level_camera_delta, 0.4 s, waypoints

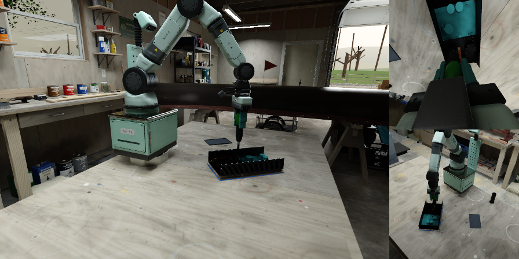R 200 219 904, -1 100 -1, 25 0 -97, 36. Camera 418, 0 26 97, 100 -1 0

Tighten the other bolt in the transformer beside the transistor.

R500502500500500499464
